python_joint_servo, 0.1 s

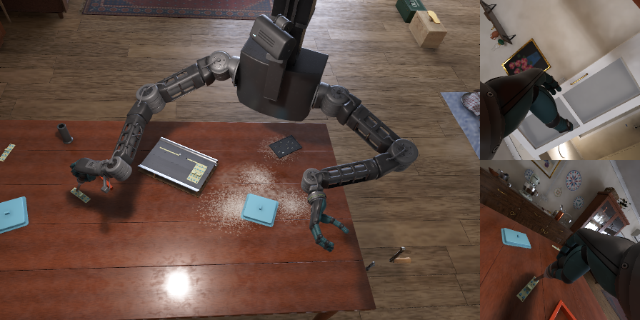R joints 61 49 -62 67 8 -98 95, 623 -599 189, 0 -45 -89, 8 -89 45, 25, tips 17 28 123, 19 66 125, 5 70 124, -12 65 122. L joints 80 67 -92 125 -10 -86 7, 577 390 352, 42 91 0, -91 42 0, 75, tips 15 -2 125, 21 -92 126, 4 -92 125, -12 -92 122. Torso joints 411. Base. Camera 1176 179 1419, -58 -15 -80, -35 93 8
right.servo_j([1.068, 0.854, -1.089, 1.163, 0.146, -1.713, 1.664])
right.gripper.move(0.025)
right.move_thumb(0.017, 0.028, 0.123)
right.move_index(0.019, 0.066, 0.125)
right.move_middle(0.005, 0.070, 0.124)
right.move_ring(-0.012, 0.065, 0.122)
left.servo_j([1.396, 1.177, -1.609, 2.177, -0.178, -1.498, 0.126])
left.gripper.move(0.075)
left.move_thumb(0.015, -0.002, 0.125)
left.move_index(0.021, -0.092, 0.126)
left.move_middle(0.004, -0.092, 0.125)
left.move_ring(-0.012, -0.092, 0.122)
torso.move(0.411)
base.move(0.000, 0.000, 0.000)

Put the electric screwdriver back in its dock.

right.servo_j([1.070, 0.854, -1.089, 1.162, 0.144, -1.714, 1.662])
right.gripper.move(0.010)
right.move_thumb(0.018, 0.061, 0.109)
right.move_index(0.019, 0.047, 0.118)
right.move_middle(0.005, 0.059, 0.120)
left.servo_j([1.396, 1.176, -1.609, 2.176, -0.178, -1.499, 0.127])
